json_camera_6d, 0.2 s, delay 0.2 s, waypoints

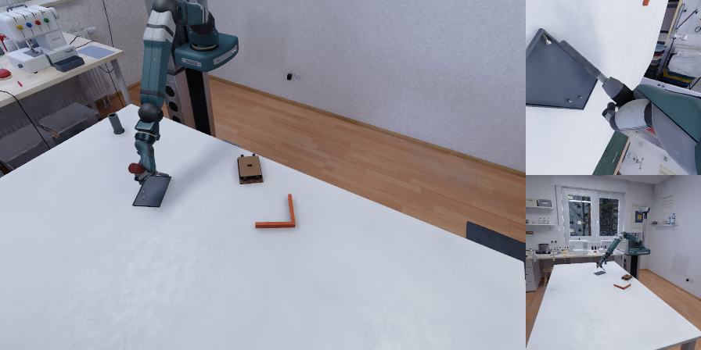R -439 21 933, -68 73 9, 66 66 -36, 0, tips 35 65 102, 20 40 65, 5 40 64. Base. Camera 780, 2 -70 -71
{"arm": {"position": [-0.439, 0.021, 0.933], "rotation": [0.317, 0.189, 0.929, 0.660, 0.660, -0.359], "gripper": 0.000, "thumb": [0.035, 0.065, 0.102], "index": [0.020, 0.040, 0.065], "middle": [0.005, 0.040, 0.064]}, "base": [0.000, 0.000, 0.000]}

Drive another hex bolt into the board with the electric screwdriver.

{"arm": {"position": [-0.418, -0.014, 0.926], "rotation": [0.199, 0.433, 0.879, 0.688, 0.577, -0.440], "gripper": 0.000, "thumb": [0.034, 0.066, 0.102], "index": [0.022, 0.049, 0.058], "middle": [0.006, 0.044, 0.060]}, "base": [0.001, 0.000, 0.000]}
